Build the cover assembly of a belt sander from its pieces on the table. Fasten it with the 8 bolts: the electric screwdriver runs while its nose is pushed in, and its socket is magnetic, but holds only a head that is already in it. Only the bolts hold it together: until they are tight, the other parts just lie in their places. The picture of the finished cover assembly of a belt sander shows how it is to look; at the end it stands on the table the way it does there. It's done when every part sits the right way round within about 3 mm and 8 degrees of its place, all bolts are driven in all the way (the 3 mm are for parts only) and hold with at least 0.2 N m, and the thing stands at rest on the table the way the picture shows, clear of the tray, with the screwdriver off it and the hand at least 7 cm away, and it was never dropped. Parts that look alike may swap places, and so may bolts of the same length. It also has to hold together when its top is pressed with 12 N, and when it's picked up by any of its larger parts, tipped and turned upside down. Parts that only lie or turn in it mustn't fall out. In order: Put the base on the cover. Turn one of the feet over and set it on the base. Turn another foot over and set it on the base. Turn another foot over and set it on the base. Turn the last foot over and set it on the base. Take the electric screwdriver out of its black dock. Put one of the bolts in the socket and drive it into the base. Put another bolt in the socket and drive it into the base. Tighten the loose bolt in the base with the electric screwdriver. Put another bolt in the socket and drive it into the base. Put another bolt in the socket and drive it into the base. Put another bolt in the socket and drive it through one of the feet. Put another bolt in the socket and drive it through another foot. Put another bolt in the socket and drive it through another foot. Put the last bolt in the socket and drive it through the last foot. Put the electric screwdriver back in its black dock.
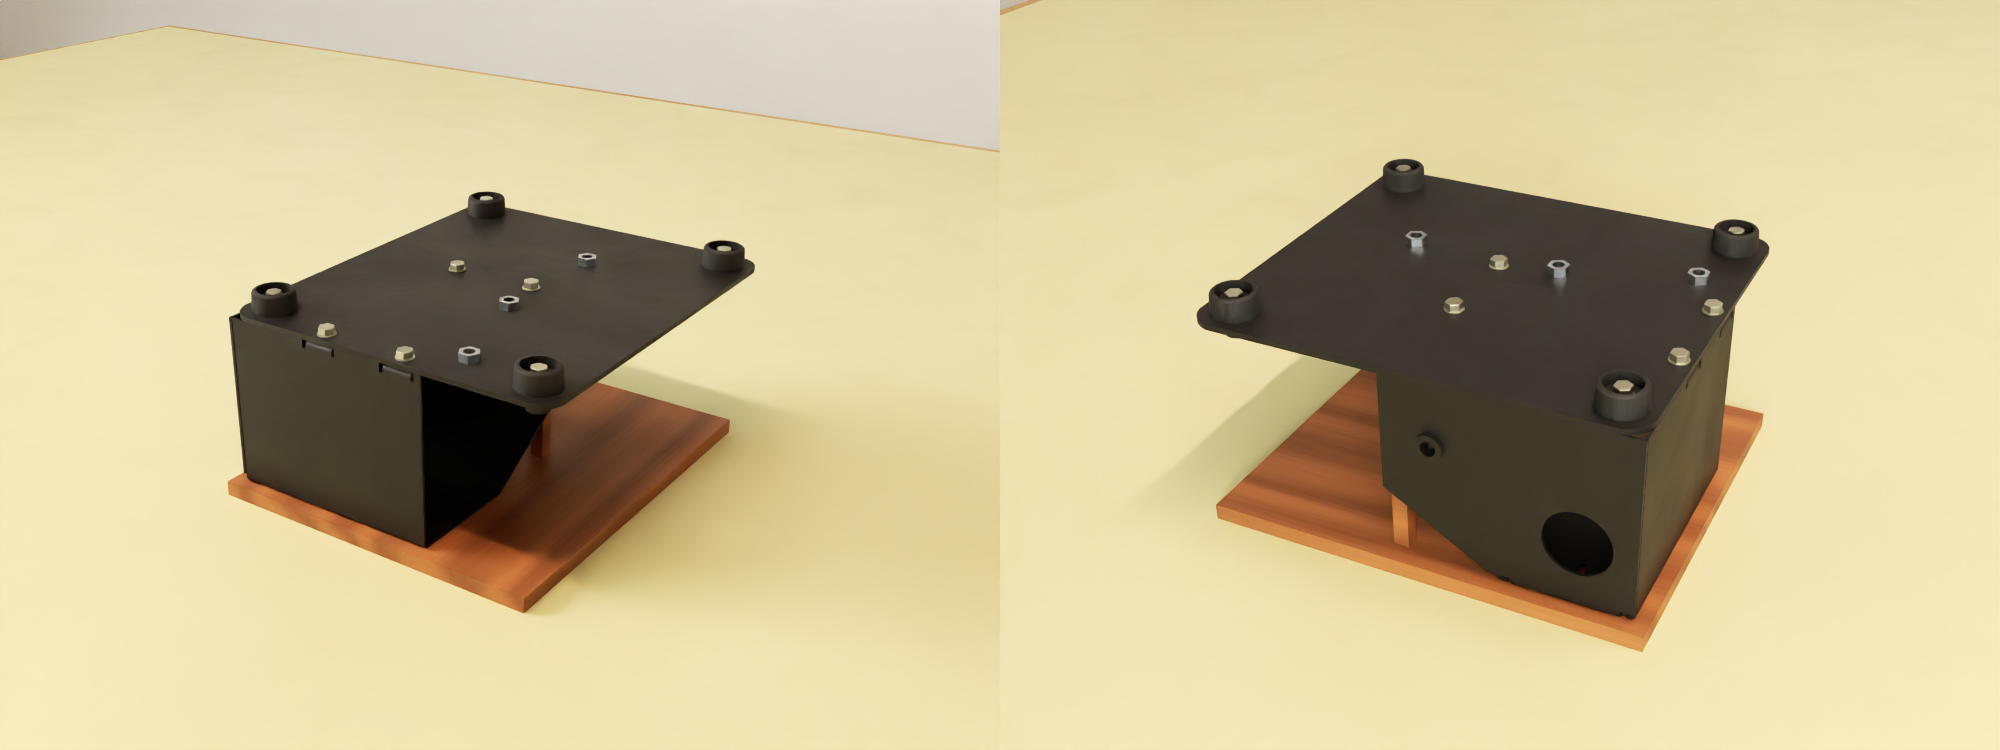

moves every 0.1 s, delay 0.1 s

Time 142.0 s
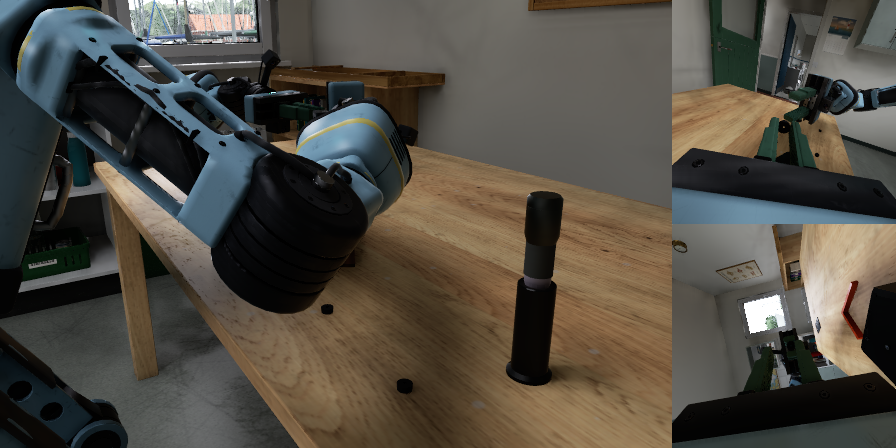C518 R498528481483500598500600500030e490535352 L493530489571502429429500429016e384533558

L505497495
hold
hold
hold
hold
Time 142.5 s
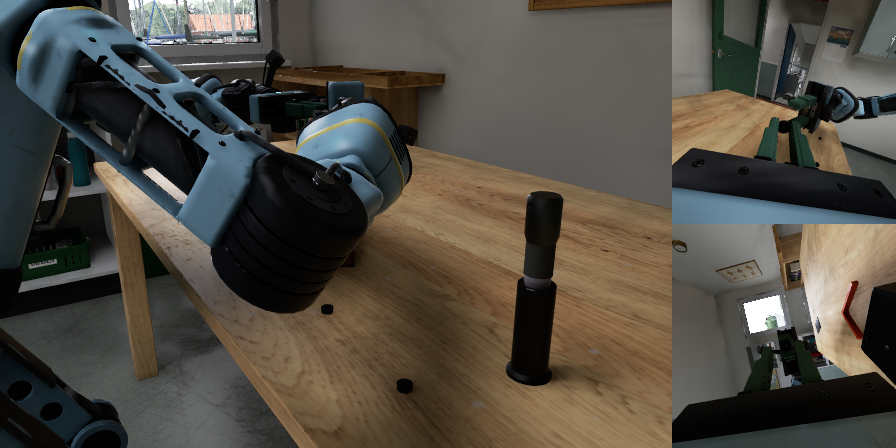C518 R498528481483500598500600500030e490535352 L495529488571500430430500429016e385534557

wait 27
R500500501
R499500503
R498500506500499500500
R497501510
R496501512
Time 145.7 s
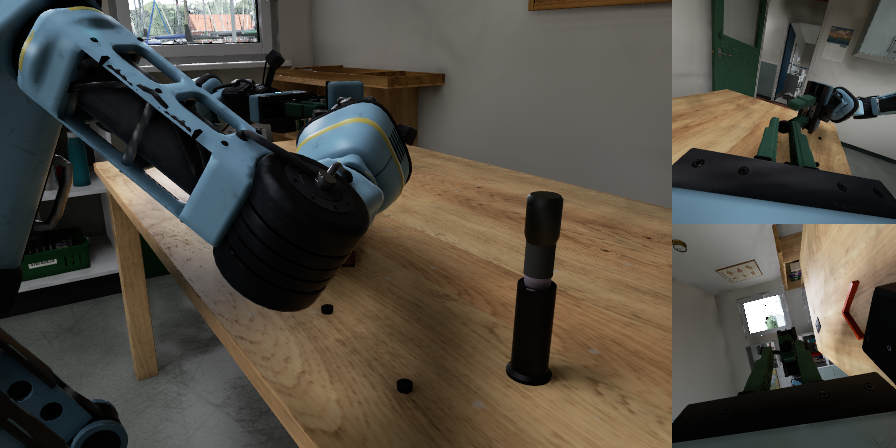C518 R498528483482500598500600500030e491536355 L495529488571500430430500429016e385534557

R496501512
R497501510
R499501507
R500500504
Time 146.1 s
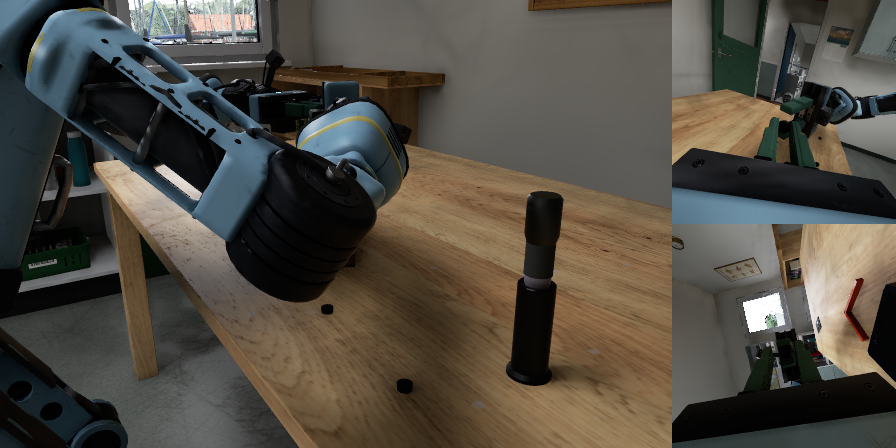C518 R496529488482500598500600500030e492536358 L495529488571500430430500429016e385534557

hold
hold
R500500500500499500470
hold
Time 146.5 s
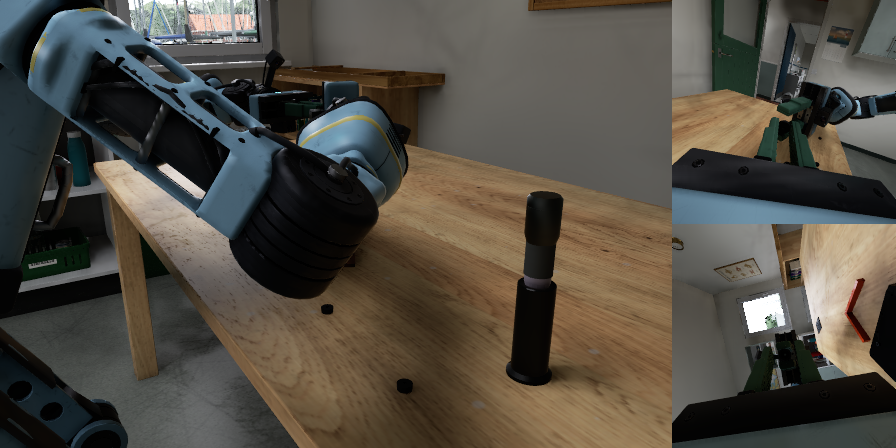C518 R496529488482500598500600500029e493536359 L495529488571500430430500429016e385534557

hold
hold
hold
hold
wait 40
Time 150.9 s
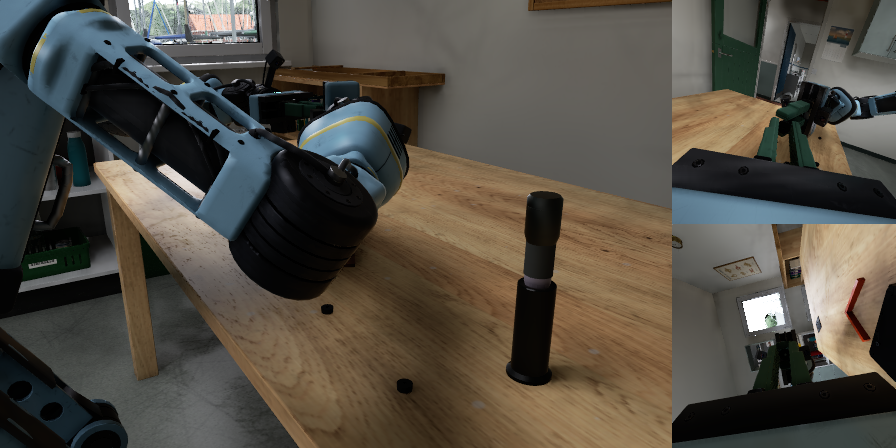C518 R496529488481500598500600500015e492536359 L495529488571500430430500429016e385534557

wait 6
L500500500500500500515
L500500500500500500514
hold
hold
hold
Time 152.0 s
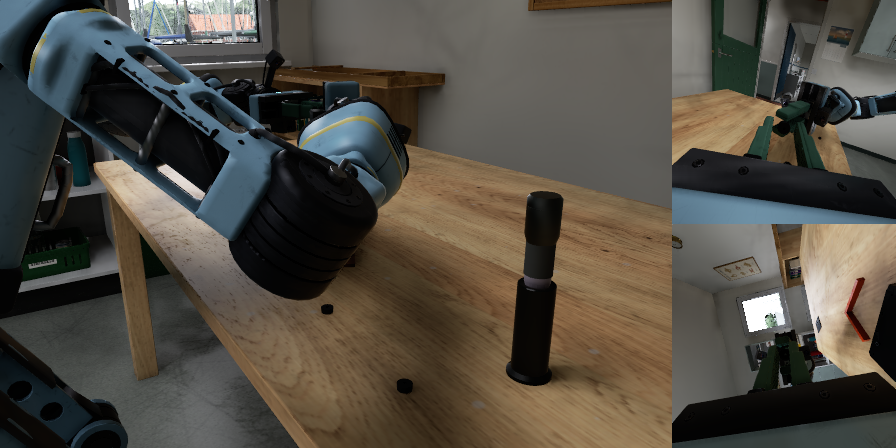C518 R496529488481500598500600500015e492536359 L495529488571500430430500429030e385534557

hold
R501500499500500499500 L499500501
R503501497500500498500 L496500504
R504504494498500495500 L493500507
R505508490495500488500 L490500509
R505513487491499479500 L490499509
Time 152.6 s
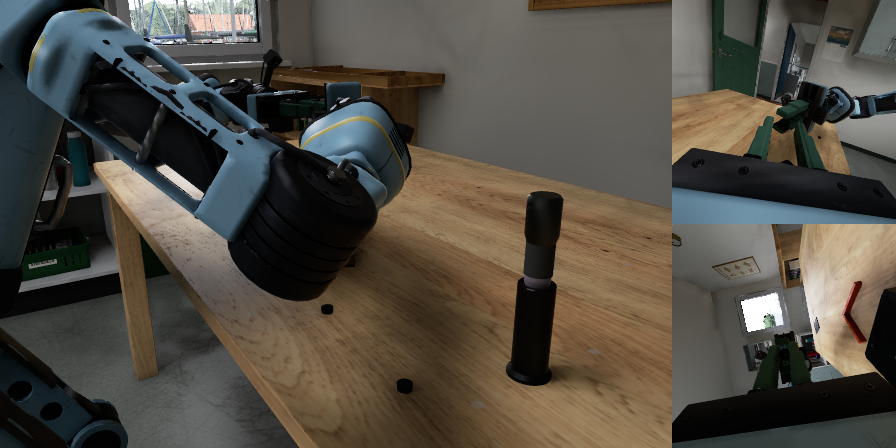C518 R498530487481503598506600498015e494533356 L492529490571500430430500429030e381534558

R504520485487498470500e514466486 L492500508
R504524484484496464500 L495501505
R503526483482492461500 L498500502
R504527482481489461500
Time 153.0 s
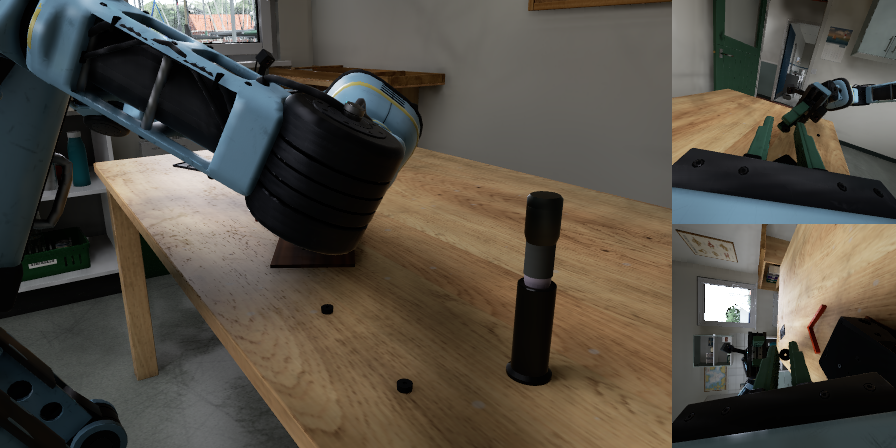C518 R499539480485532594551583480015e499519352 L489529493571500430430500429030e378534558

R504527481480486462500
R504526481479483464500
R504525481479481466500
R502525482480480471500
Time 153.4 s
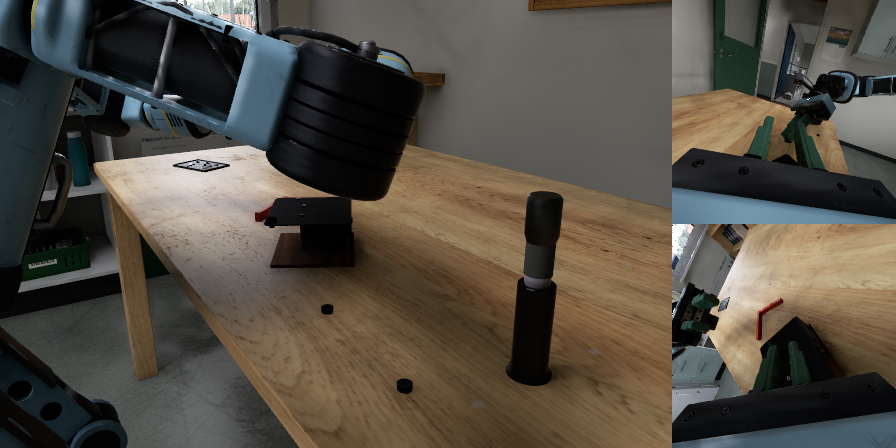C518 R501551472493565576591535479015e503512353 L489529493571500430430500429030e378534558

R502525485483483478500e507490512
R502523490488488485500
R501520494493493491500
R500517497496496496500
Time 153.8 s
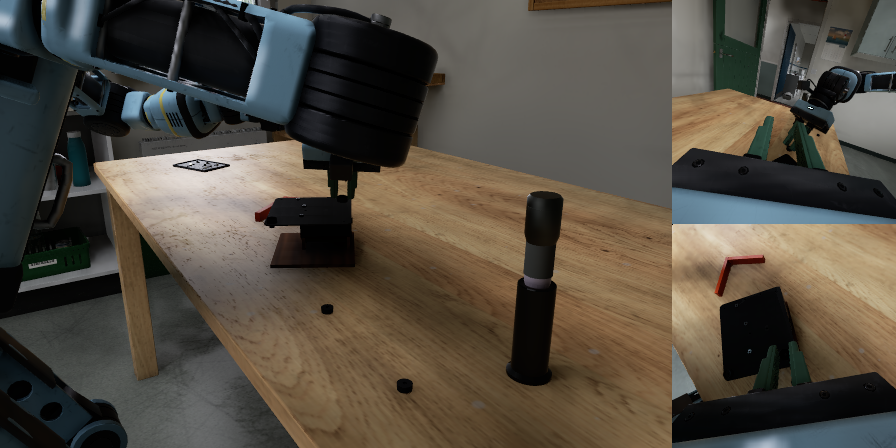C518 R502561466500581559600502497015e505510357 L489529493571500430430500429030e378534558

R500511499
R500506500
hold
R499501500
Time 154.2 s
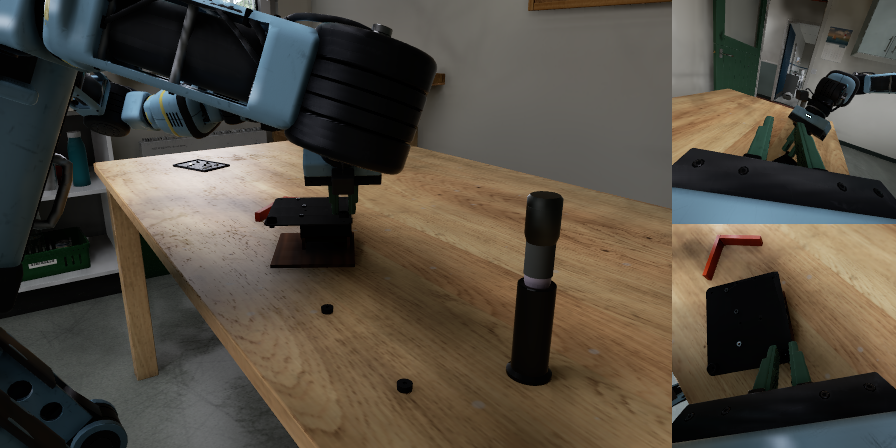C518 R502566465501582557600500499015e504511358 L489529493571500430430500429030e378534558

hold
R500500500
hold
hold
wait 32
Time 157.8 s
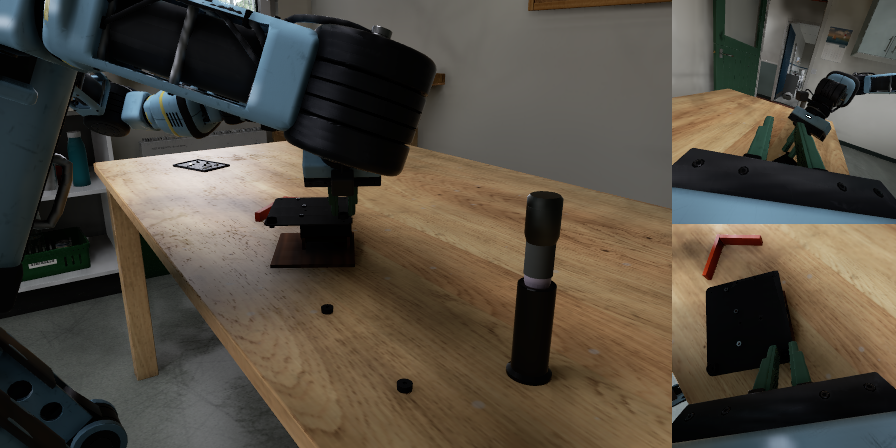C518 R502566465501582557600500499015e504511358 L489529493571500430430500429030e378534558

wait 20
R500501500
R500502499
R500503499
R501503500
R501502501
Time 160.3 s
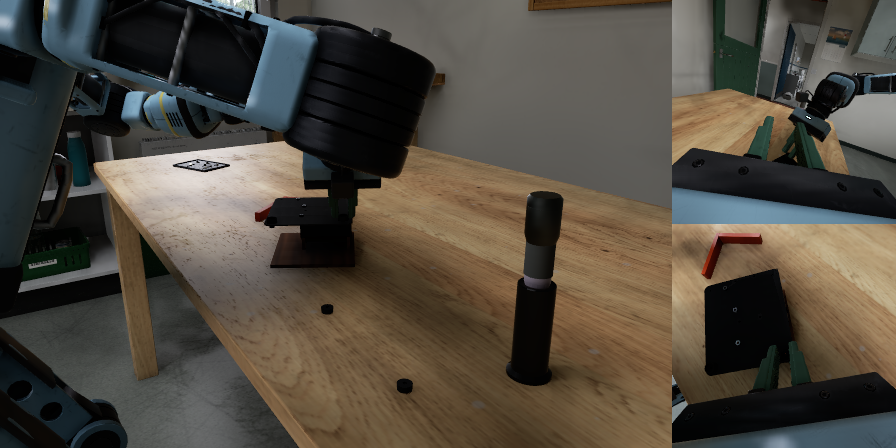C518 R502567465501582557600500499015e504512357 L489529493571500430430500429030e378534558

R500501501
hold
hold
hold
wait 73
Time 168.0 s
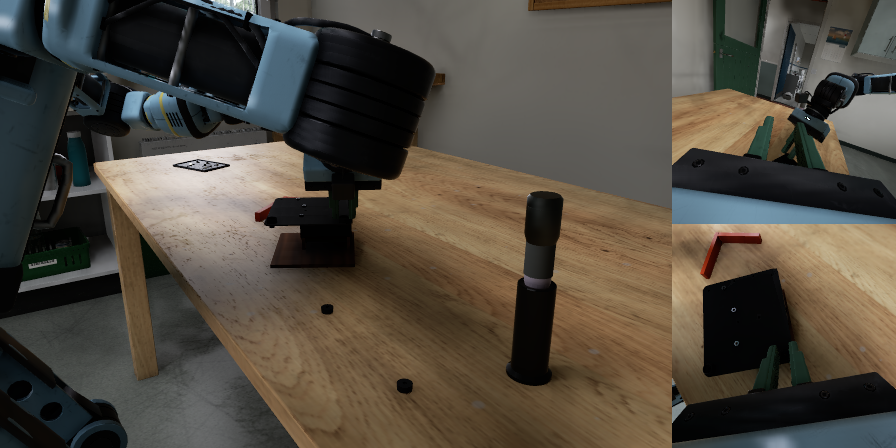C518 R502567466501582557600500499015e504512358 L489529493571500430430500429030e378534558

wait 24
R500500500500500500515
R500500500500500500512
hold
hold
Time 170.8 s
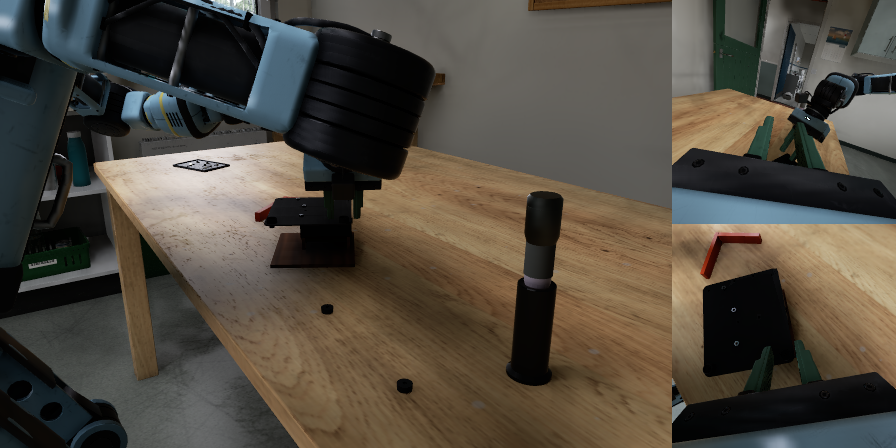C518 R502567466501582557600500499027e504512358 L489529493571500430430500429030e378534558

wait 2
R500499500
R500496500
R500492499
R500489497499500500500
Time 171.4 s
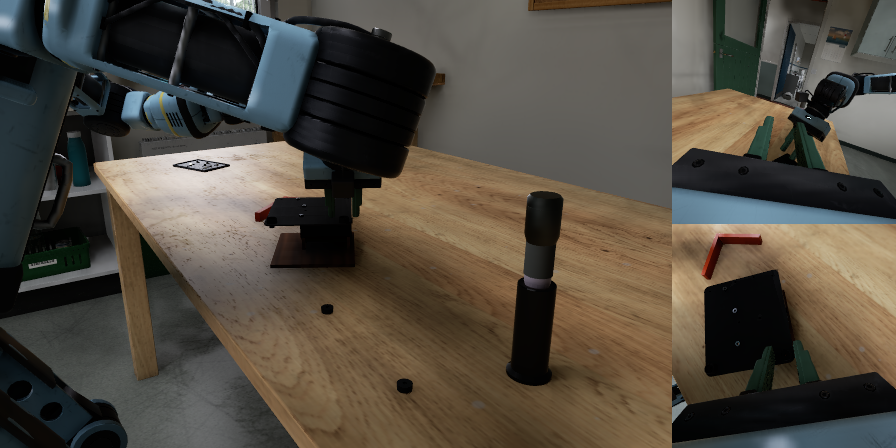C518 R502565465501582557600500499027e504511357 L489529493571500430430500429030e378534558

R499490491496501500500
R498494481492501501500
R496500471488502501503
R494509461484502501500 L500500500
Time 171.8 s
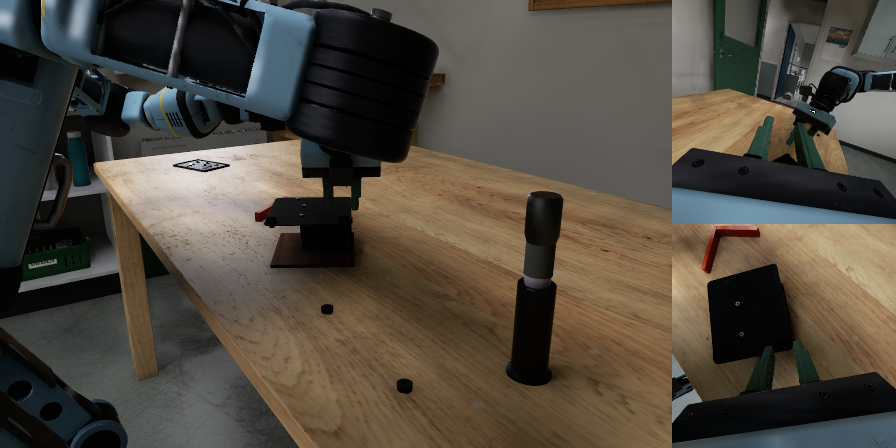C518 R501563457501588547600501497028e504508355 L489529493571500430430500429030e378534558

R493515455482503501500e499490489
R493516452480503501500
R493517452480503502500
R494517454481503501500
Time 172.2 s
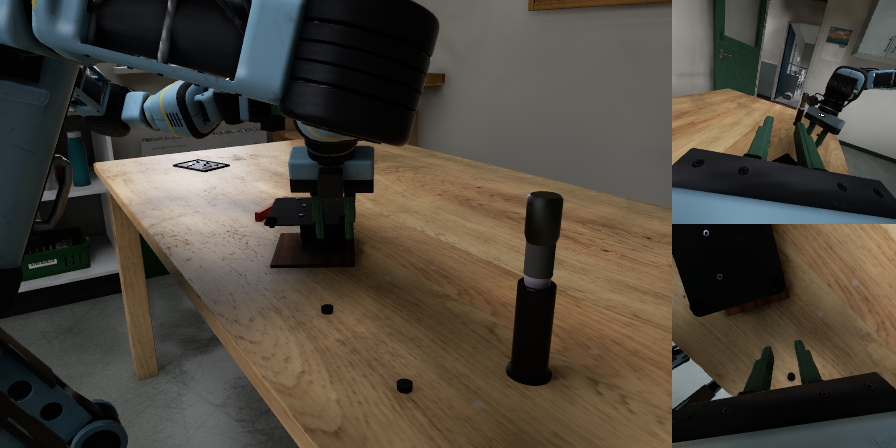C518 R498570437501598521600501492030e503505350 L489529493571500430430500429030e378534558

R494519460483503501500
R495521471488502500500
R497522481492501500500
R498520490496501500500
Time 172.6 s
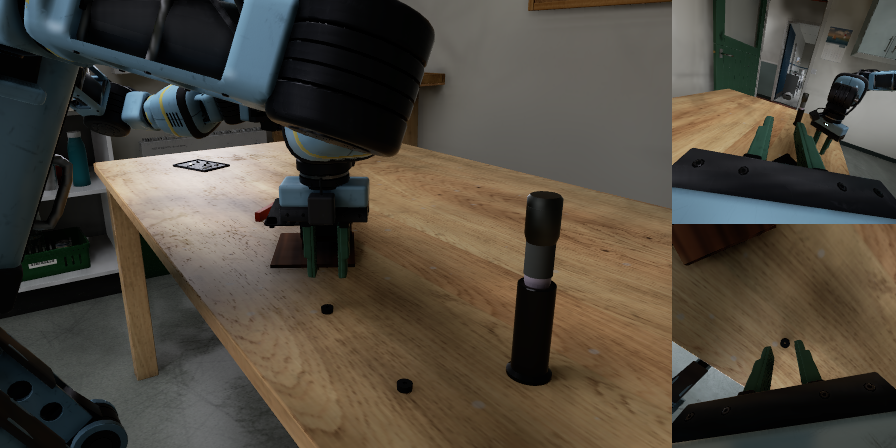C518 R495578424500600502599500489030e502507347 L489529493571500430430500429030e378534558

R499517497498500500500
R500511500
R500506500
R500503500
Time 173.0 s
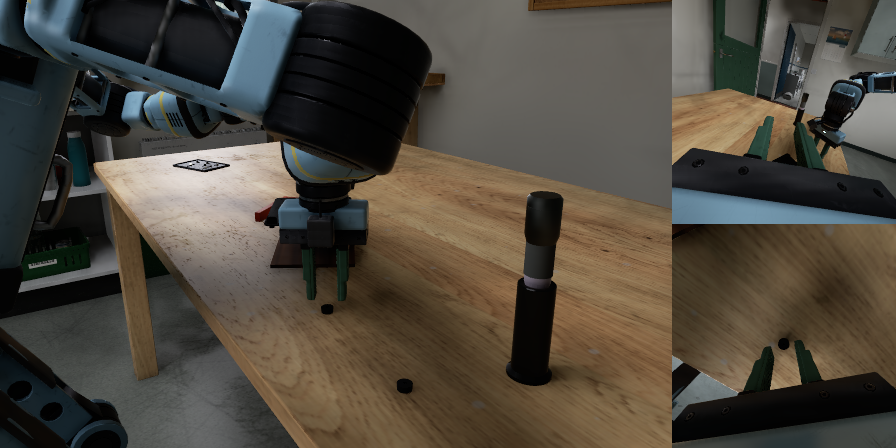C518 R495584423500600500599500489030e502509348 L489529493571500430430500429030e378534558

hold
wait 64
R500501500
R500503500
R500506500
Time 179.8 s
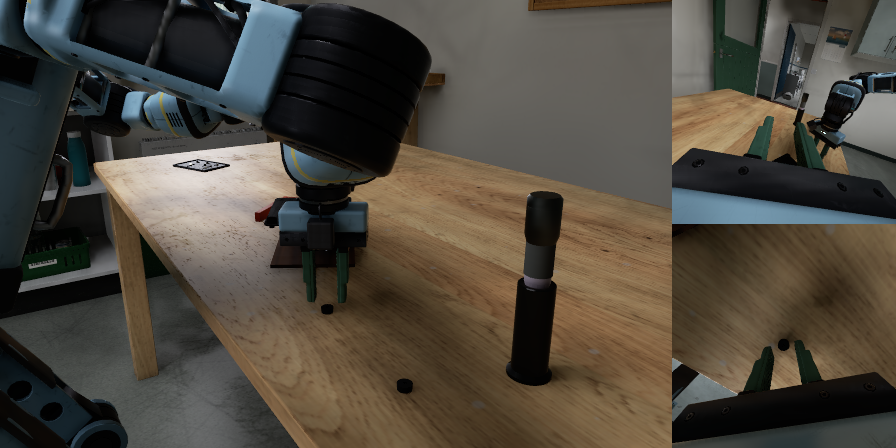C518 R495584423500600500599500489030e502509348 L489529493571500430430500429030e378534558

R499508500
R499508500
R500507500
R500505500
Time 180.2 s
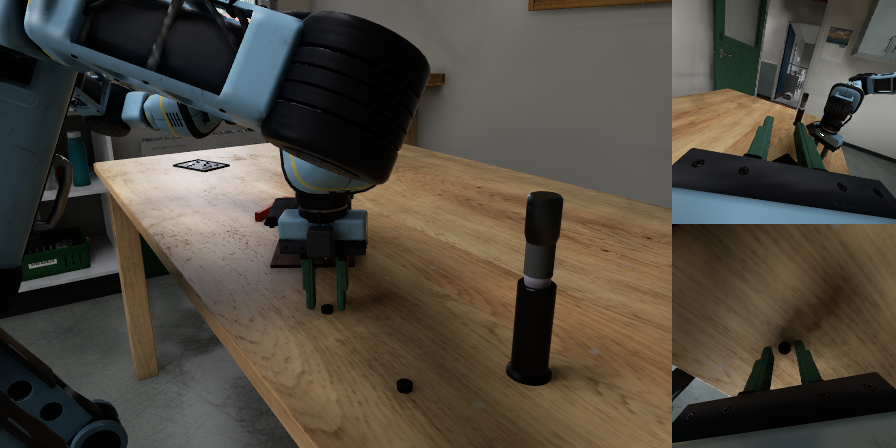C518 R495588423500600500599500489030e501511349 L489529493571500430430500429030e378534558

R500502500
hold
R500500500500500500470
hold
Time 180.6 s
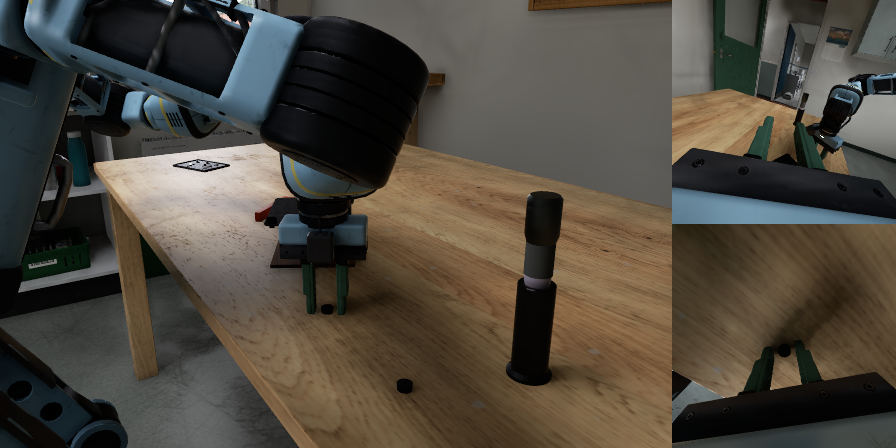C518 R495589423500600500599500489030e501511349 L489529493571500430430500429030e378534558

hold
hold
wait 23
R500498500
R500495500e501494500
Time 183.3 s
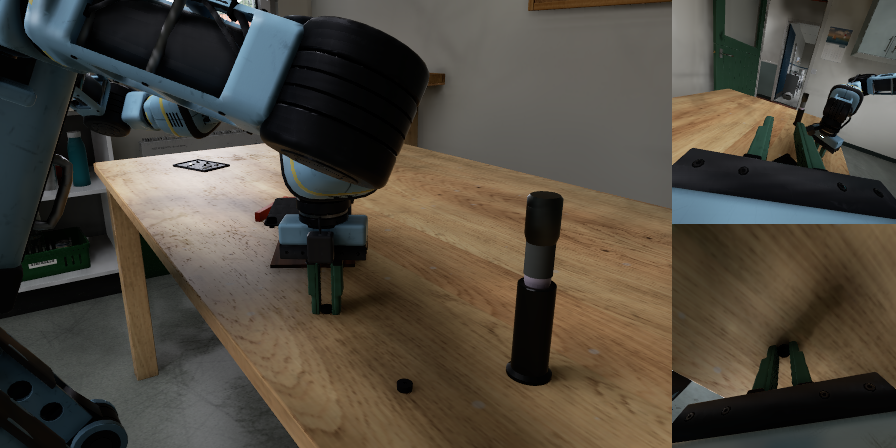C518 R495589423500600500599500489016e501511349 L489529493571500430430500429030e378534558

R501490500
R501484500
R500480499
R500478500
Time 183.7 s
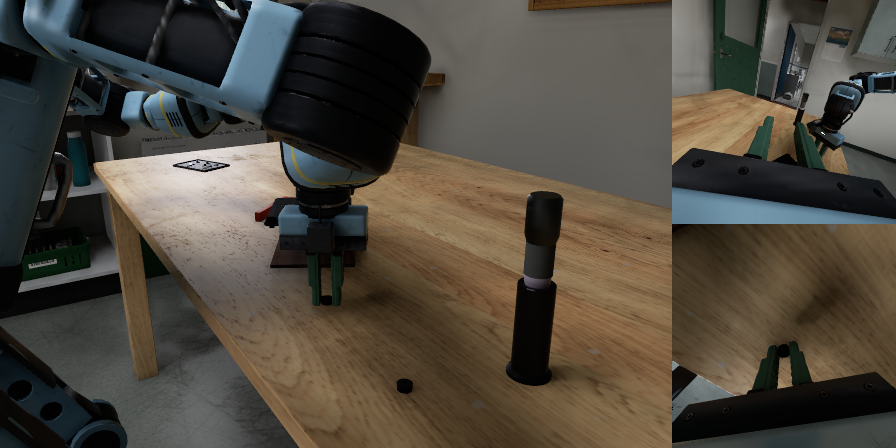C518 R495583423500600500599500489016e502507348 L489529493571500430430500429030e378534558

R500481500
R500486500
R500492500
R500497500
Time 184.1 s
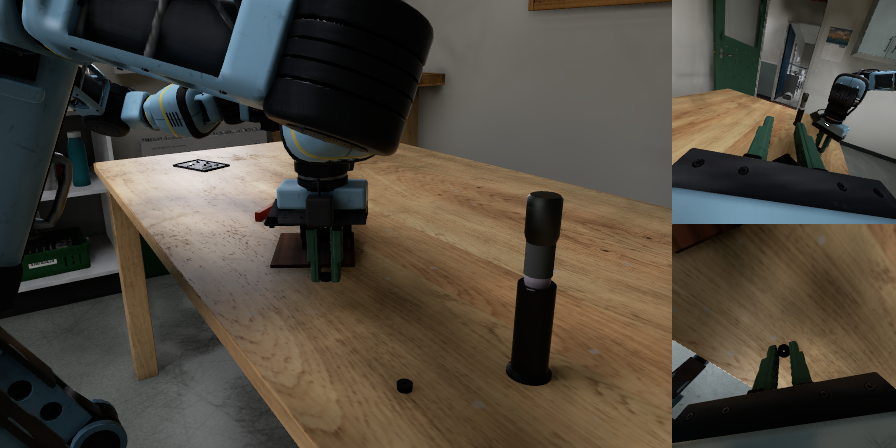C518 R495576423500600500599500489016e502505347 L489529493571500430430500429030e378534558

hold
hold
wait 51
R500500501 L500500500499500500500
R500498505503500501500 L499501501496500503500
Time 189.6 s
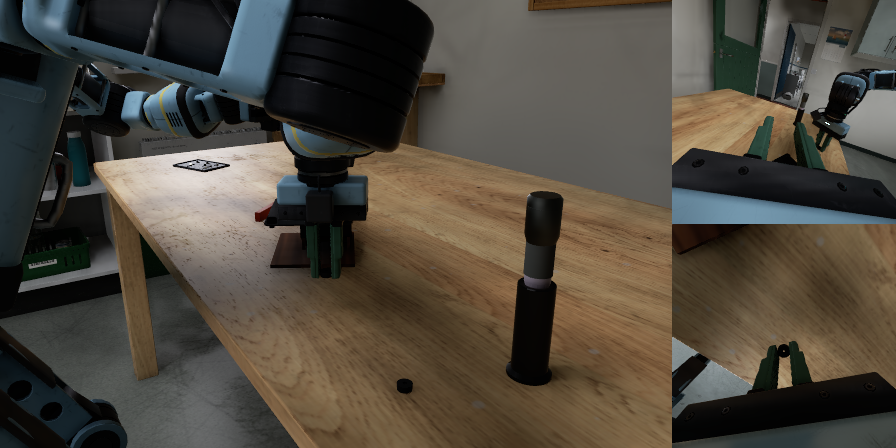C518 R495575423500600500599500489016e502505347 L489529493571500430430500429030e378534558

R500496510507499502500 L499503502493500507500
R499492520513497503500 L497506504487500513500
R499489529518496504500 L496509505480499519500
R499485537524495504500 L494512506473499525500
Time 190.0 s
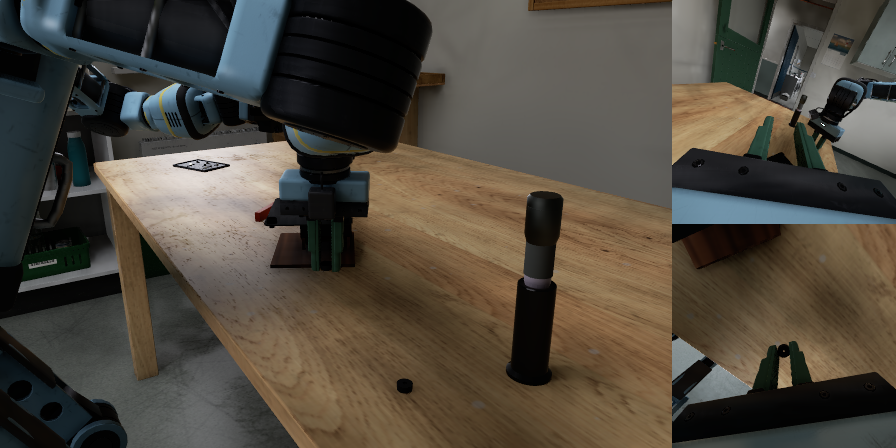C518 R495573429497599514600505492016e501505345 L488531494571500430432478430030e376534558

R499482543528494504500e496501492 L494513507469499529500
R499481545530494504500 L494514508468498530500
R499479545530494504500 L494514508468498530500
R499478545530495504500 L494513507468499530500
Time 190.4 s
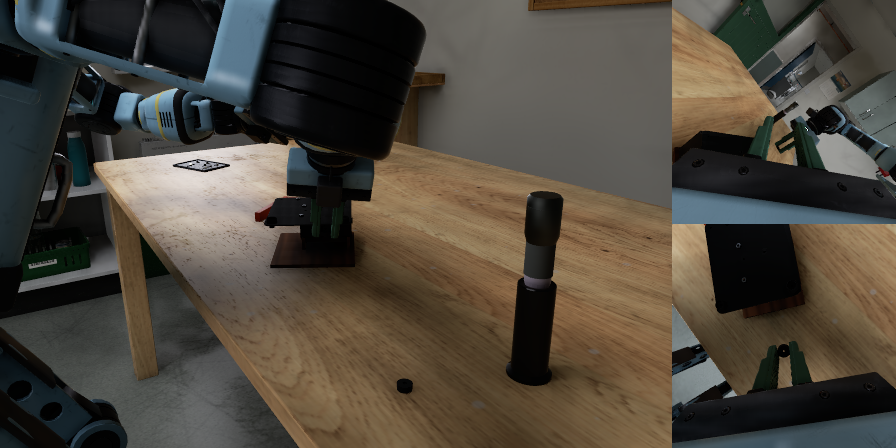C518 R495565448488585552599511504016e500507343 L486536497573500432455424452030e372533560

R499478545531495503500 L495513506469499528500
R498478544531496502500 L500511501474499523500
R499477542531496502500 L505509496480499519500
R500477541530497501500 L510505492487499512500
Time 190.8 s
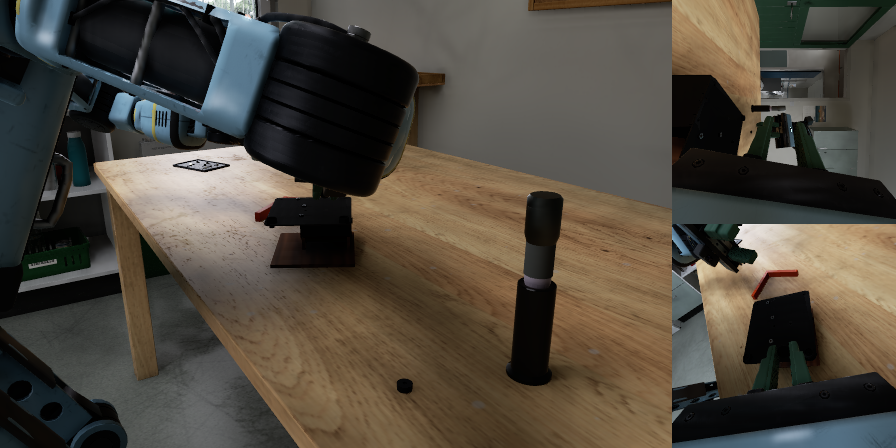C518 R494555467480553582598510517016e499515346 L485541499574500433491401491030e372532560

R501477540530498501500 L512503490493500506500
R500479536527499501500 L511501490
R500482530524500501500 L509499493
R500487522518500501500 L505500496
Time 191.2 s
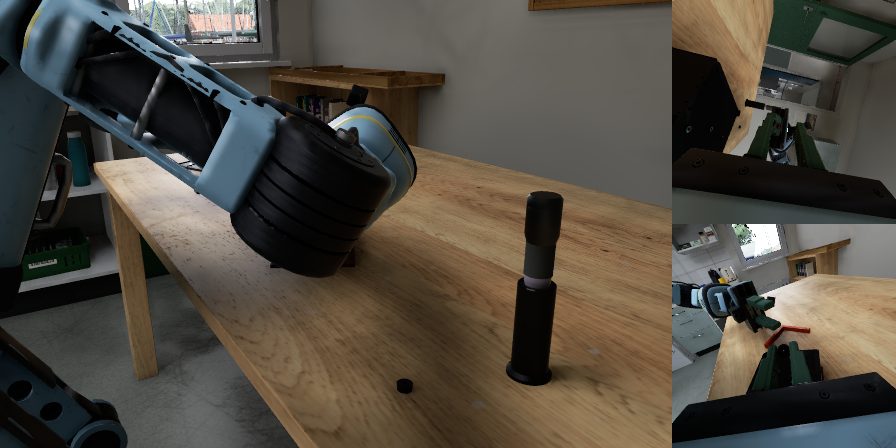C518 R495545483477515596597503523016e490537356 L490542495575500433500400500030e378533559

R500492514512500500500
R500495507506500500500
hold
hold
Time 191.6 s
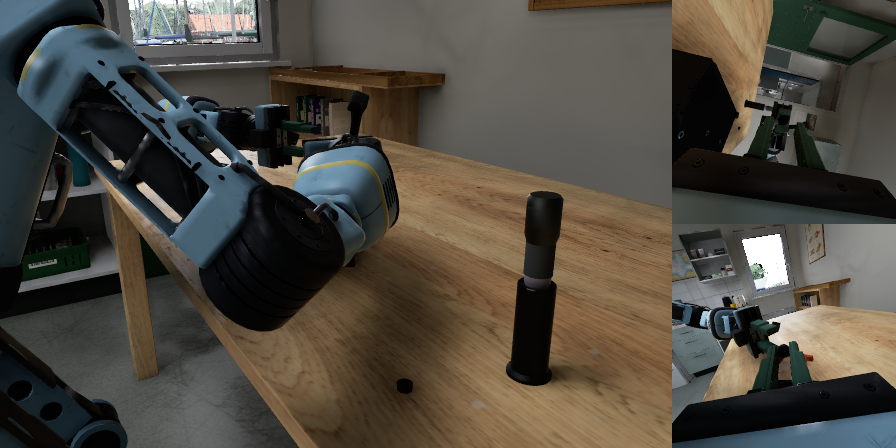C518 R495542488477500597597500523016e485544361 L490543494575500433500400500030e378533559

R500500500500500500500
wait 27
L501500499
L503500498
L506500495
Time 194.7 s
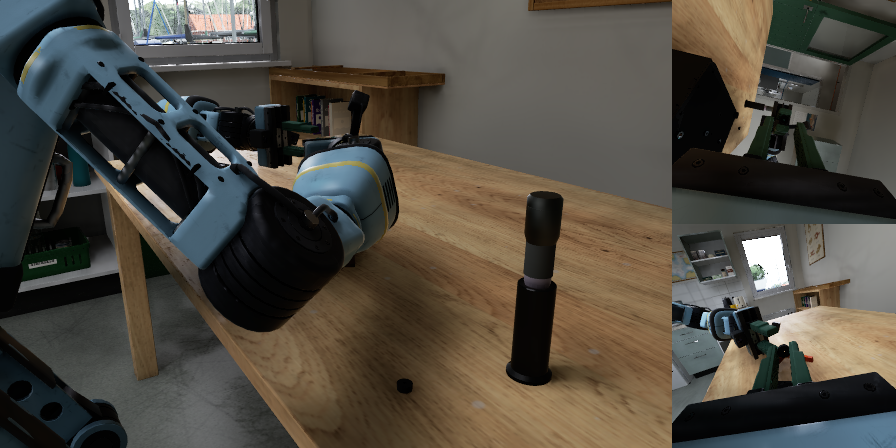C518 R495542488477500597597500523016e485544361 L491543494575500433500400500030e379533559

L509499493
L511499492
L510500491
L508501493
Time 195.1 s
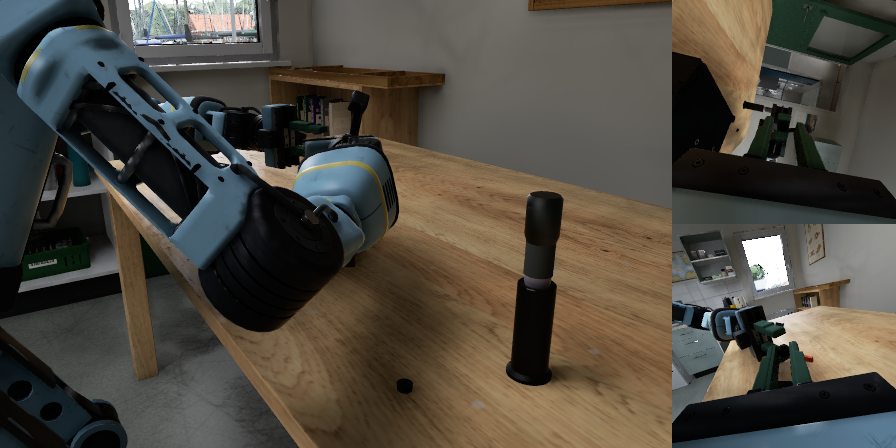C518 R495542488477500597597500523016e485544361 L495542490575500433500400500030e384534557

L505500496
L503500498
L501500499
hold
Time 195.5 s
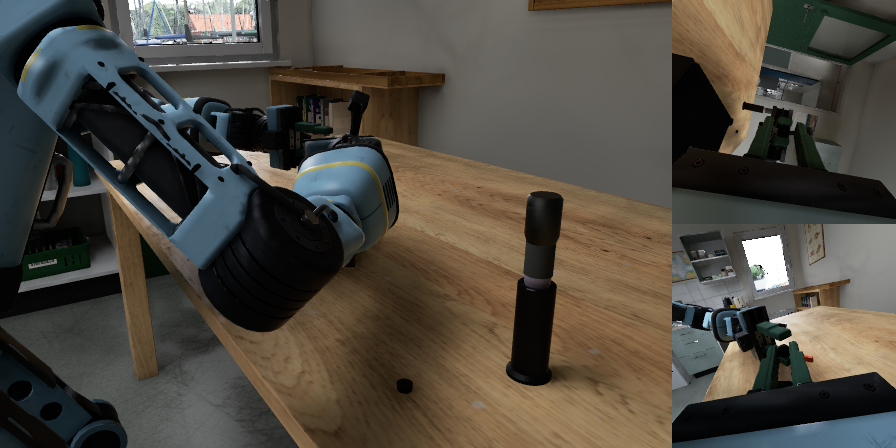C518 R495542488477500597597500523016e485544361 L497542489575500433500400500030e386534556

L499500500500500500470
hold
L500500500
hold
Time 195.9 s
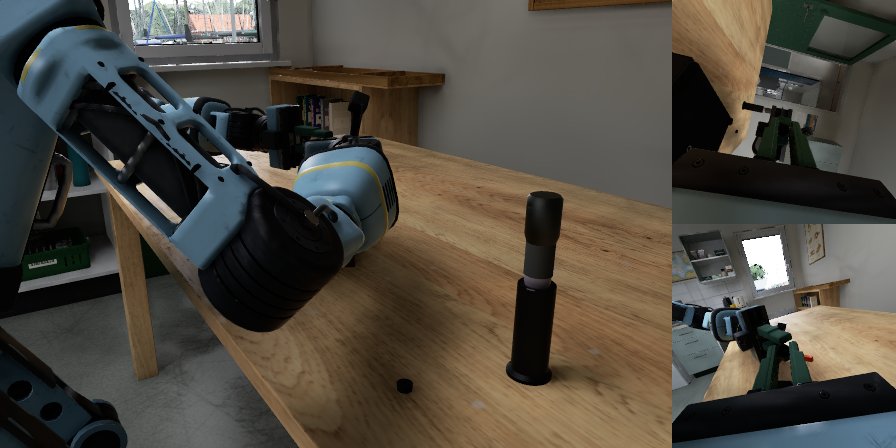C518 R495542488477500597597500523016e485544361 L497542489575500433500400500016e386534556

hold
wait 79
R500499500501500500515
R500499500501500500514
R499500500500500500500
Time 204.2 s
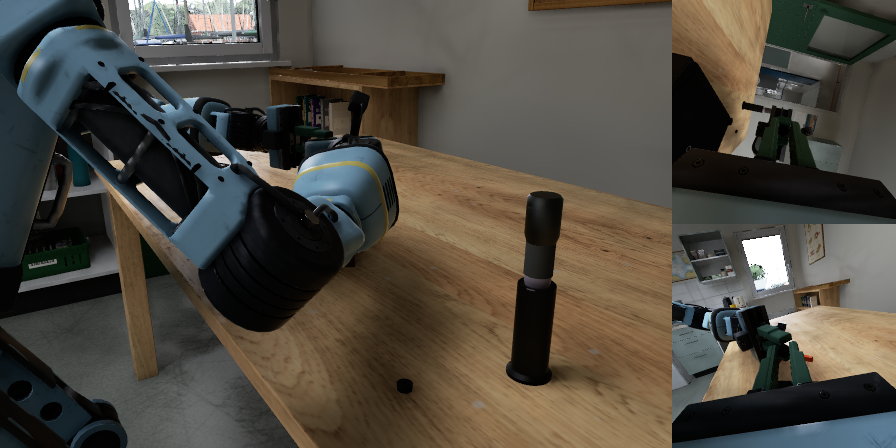C518 R495542488477500597597500523028e485545361 L497543489575500433500400500016e386534556

hold
R500501500
hold
hold
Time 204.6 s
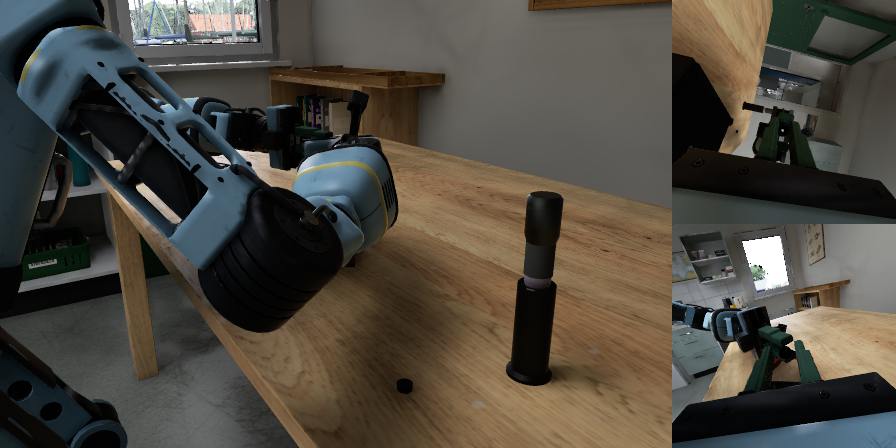C518 R495542488477500597597500523030e485545361 L497542489575500434500400500016e386534556

R501500498 L500500502501500500500
R502500494 L499500505502501500500
R503501486498500500500 L499502507508502498500
R504503479496500499500 L500505507515504496500
